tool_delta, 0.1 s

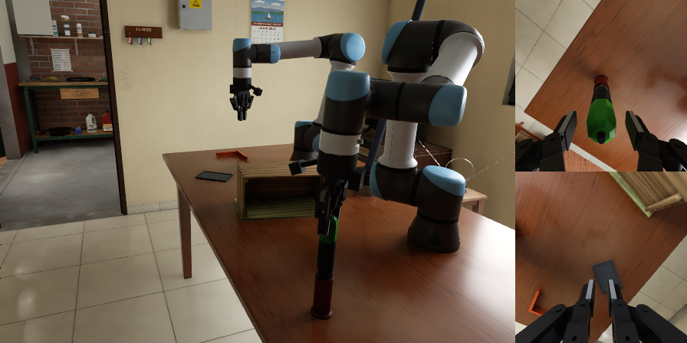R -59 259 1541, 1 100 0, -61 1 -80, 16. L 154 331 693, -4 100 2, 48 0 88, 62. Camera 561, 1 31 95, 100 -2 0

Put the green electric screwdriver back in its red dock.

R500500500 L501500462500500500500
